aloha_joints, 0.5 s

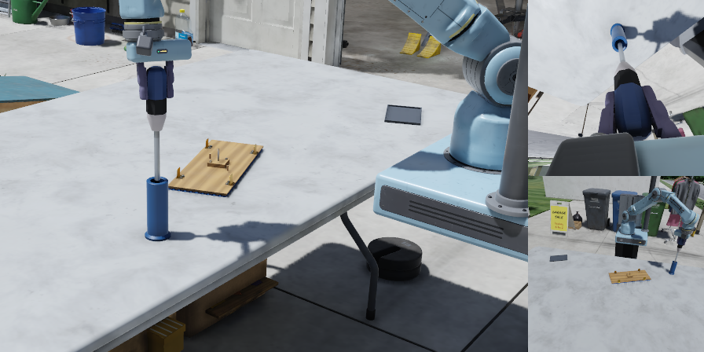R joints -44 49 -5 65 -10 83 44, 510 446 276, -15 9 -99, -53 -85 0, 33. Torso joints 568. Base. Camera -469 1439 680, 55 -75 -37, -80 -60 4
[-0.773, 0.851, -0.089, 1.132, -0.170, 1.454, 0.763, 0.46, 0.568, 0.000, 0.000, 0.000]

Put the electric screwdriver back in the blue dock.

[-0.763, 0.929, -0.071, 1.216, -0.083, 1.248, 0.791, 0.00, 0.569, 0.000, 0.000, 0.000]
